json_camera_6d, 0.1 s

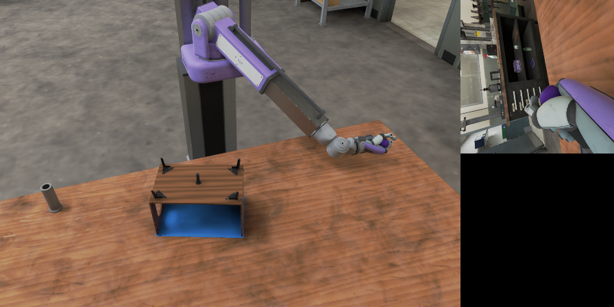R 625 -78 1490, 69 -68 24, 67 73 12, 0, tips 36 65 102, 19 31 74, 5 29 74, -8 26 69, -20 27 69. Base. Camera 1031, -3 -77 -64
{"arm": {"position": [0.625, -0.078, 1.490], "rotation": [0.253, -0.079, -0.964, 0.674, 0.729, 0.117], "gripper": 0.000, "thumb": [0.036, 0.065, 0.102], "index": [0.019, 0.031, 0.074], "middle": [0.005, 0.029, 0.074], "ring": [-0.008, 0.026, 0.069], "little": [-0.020, 0.027, 0.069]}, "base": [0.000, 0.000, 0.000]}

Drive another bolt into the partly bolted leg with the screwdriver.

{"arm": {"position": [0.631, -0.070, 1.494], "rotation": [0.270, -0.126, -0.955, 0.563, 0.825, 0.051], "gripper": 0.000, "thumb": [0.034, 0.069, 0.100], "index": [0.020, 0.030, 0.064], "middle": [0.005, 0.028, 0.072], "ring": [-0.009, 0.029, 0.053], "little": [-0.017, 0.027, 0.053]}, "base": [0.000, 0.000, 0.000]}
